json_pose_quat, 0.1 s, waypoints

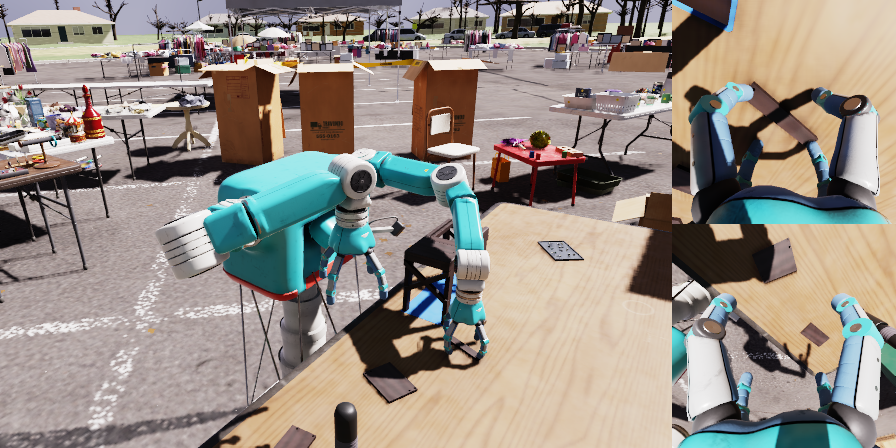R 384 -288 278, -1 0 -100, 0 -100 0, 124, tips 0 -69 123, 69 0 123, 0 69 123, -69 0 123. L 517 -2 17, 0 0 -100, 37 93 0, 79, tips 0 46 123, 50 0 123, 0 -46 123, -50 0 123. Base. Camera 825 -938 722, -55 75 -38, 81 58 -2
{"right": {"position": [0.384, -0.288, 0.278], "rotation": [0.001, -1.000, -0.001, 0.004], "gripper": 0.124, "thumb": [0.000, -0.069, 0.123], "index": [0.069, 0.000, 0.123], "middle": [0.000, 0.069, 0.123], "ring": [-0.069, 0.000, 0.123]}, "left": {"position": [0.517, -0.002, 0.017], "rotation": [0.002, -0.189, -0.982, 0.001], "gripper": 0.079, "thumb": [0.000, 0.046, 0.123], "index": [0.050, 0.000, 0.123], "middle": [0.000, -0.046, 0.123], "ring": [-0.050, 0.000, 0.123]}, "base": [0.000, 0.000, 0.000]}

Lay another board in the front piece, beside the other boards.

{"right": {"position": [0.385, -0.287, 0.279], "rotation": [-0.001, -1.000, -0.001, 0.005]}, "left": {"position": [0.517, -0.003, 0.028], "thumb": [0.000, 0.045, 0.123], "index": [0.042, 0.000, 0.123], "ring": [-0.043, 0.000, 0.123]}, "base": [0.000, 0.000, -0.001]}
